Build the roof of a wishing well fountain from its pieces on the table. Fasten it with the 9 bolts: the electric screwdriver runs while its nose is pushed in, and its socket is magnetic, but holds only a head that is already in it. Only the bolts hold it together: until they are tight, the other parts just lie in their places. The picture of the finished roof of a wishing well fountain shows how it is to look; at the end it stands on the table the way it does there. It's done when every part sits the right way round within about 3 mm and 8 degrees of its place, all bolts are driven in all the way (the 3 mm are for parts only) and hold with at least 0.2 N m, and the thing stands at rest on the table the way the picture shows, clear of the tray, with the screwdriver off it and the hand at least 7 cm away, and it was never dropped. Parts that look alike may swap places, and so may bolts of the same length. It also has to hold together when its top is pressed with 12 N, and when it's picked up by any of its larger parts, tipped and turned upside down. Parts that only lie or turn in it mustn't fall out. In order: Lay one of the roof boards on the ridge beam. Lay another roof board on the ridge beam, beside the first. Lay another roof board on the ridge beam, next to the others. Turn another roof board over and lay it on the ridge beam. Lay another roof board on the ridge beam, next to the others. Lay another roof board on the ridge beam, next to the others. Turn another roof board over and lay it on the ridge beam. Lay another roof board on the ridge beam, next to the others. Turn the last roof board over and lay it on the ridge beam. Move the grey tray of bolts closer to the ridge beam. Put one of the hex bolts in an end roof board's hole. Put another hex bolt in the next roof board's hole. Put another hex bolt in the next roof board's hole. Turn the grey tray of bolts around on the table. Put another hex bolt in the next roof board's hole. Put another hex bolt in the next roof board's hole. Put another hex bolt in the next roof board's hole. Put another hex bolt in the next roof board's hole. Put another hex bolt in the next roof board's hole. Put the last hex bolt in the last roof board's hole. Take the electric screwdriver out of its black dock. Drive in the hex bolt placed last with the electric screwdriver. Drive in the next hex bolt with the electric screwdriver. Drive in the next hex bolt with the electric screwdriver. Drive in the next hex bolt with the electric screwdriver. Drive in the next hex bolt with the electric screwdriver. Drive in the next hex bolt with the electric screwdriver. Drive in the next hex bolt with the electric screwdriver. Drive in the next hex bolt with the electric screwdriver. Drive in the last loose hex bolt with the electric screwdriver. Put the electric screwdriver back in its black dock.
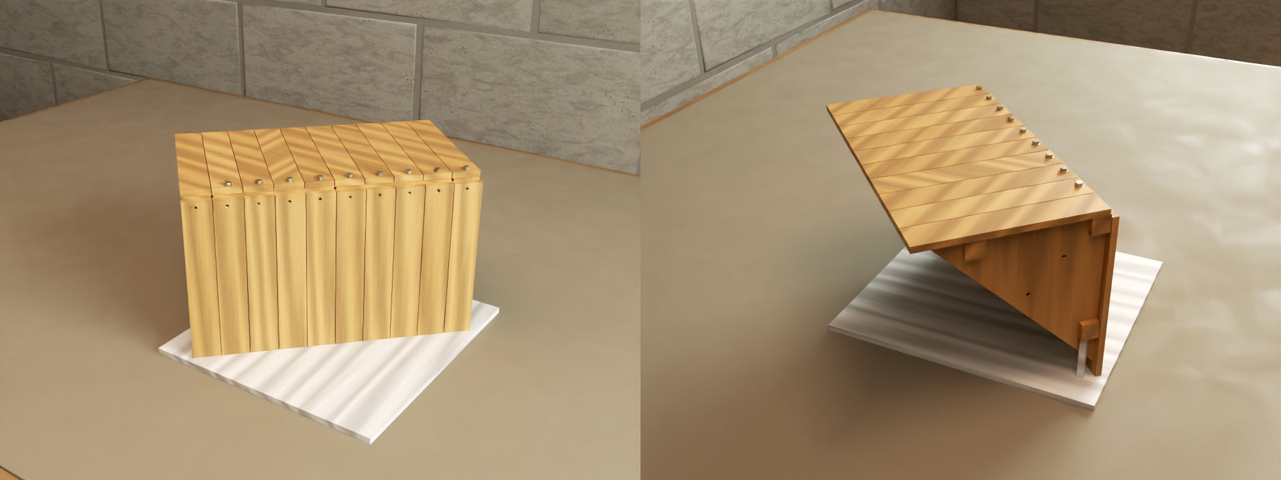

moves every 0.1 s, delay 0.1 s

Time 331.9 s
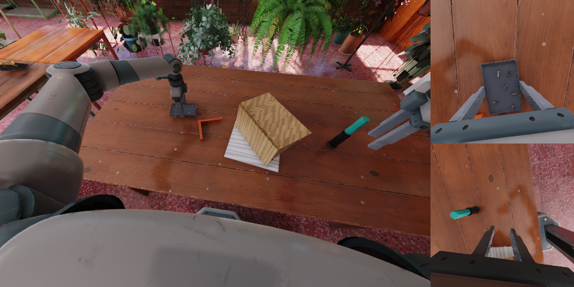C559 R627599311500600500449500414044e664541235 L453655405500600500494500600096e398566343

L493501497500475500500
L493504497500483500500
L493505497
L495504497501496500500
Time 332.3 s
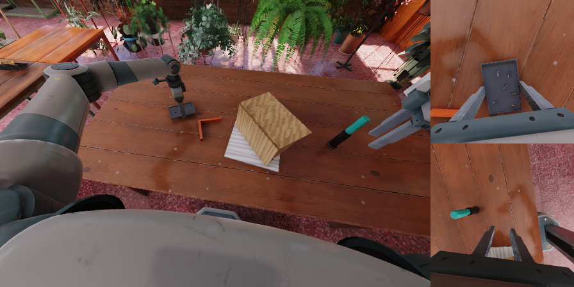C559 R627598311500600500449500414044e664541235 L450657404500600500466500594096e396567342

hold
hold
hold
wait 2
L500497499
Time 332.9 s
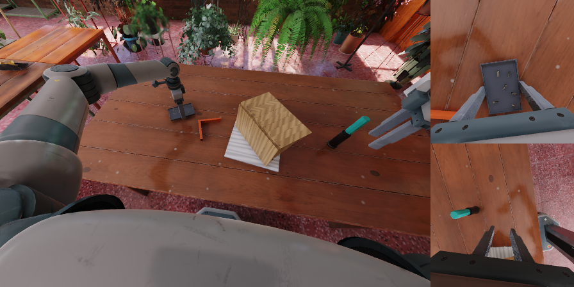C559 R627598311500600500449500414044e664541235 L450658404500600500464500593096e395567341

L500498499
L501499499
L500499499
L500499499
L499499499
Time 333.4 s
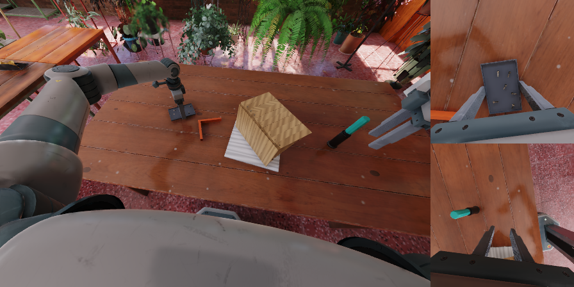C559 R627598311500600500449500414044e664541235 L450659404500600500464500593096e395568341

hold
L500498499
L500498499
L500499499
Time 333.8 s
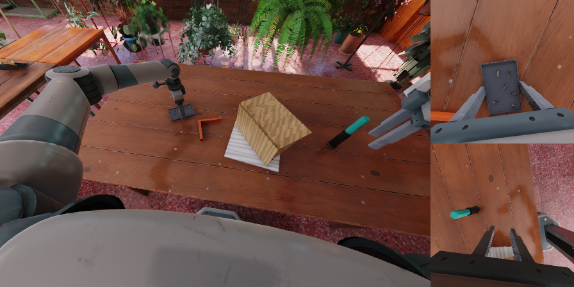C559 R627598311500600500449500414044e664541235 L450660404500600500464500593096e396568341

hold
L500496499
hold
L499496499
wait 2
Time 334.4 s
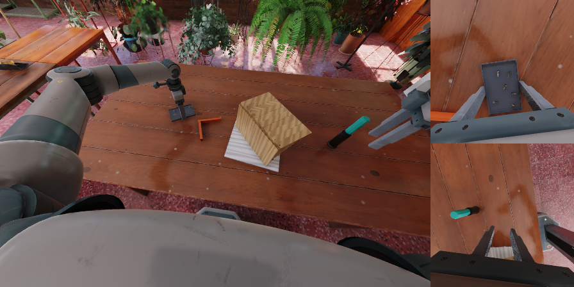C559 R627598311500600500449500414044e664541235 L450660404500600500464500593096e396569341

hold
hold
L500499499500500500520
hold
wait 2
